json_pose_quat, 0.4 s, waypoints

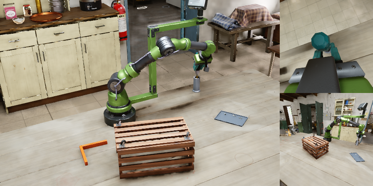R -74 534 157, -61 11 -78, 18 98 0, 29. Camera 1514 -548 981, -81 36 -46, 42 90 -4
{"arm": {"position": [-0.074, 0.534, 0.157], "rotation": [0.329, -0.084, -0.940, -0.030], "gripper": 0.029}}

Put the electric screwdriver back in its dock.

{"arm": {"position": [-0.074, 0.533, 0.153], "rotation": [0.329, -0.085, -0.940, -0.030], "gripper": 0.000}}
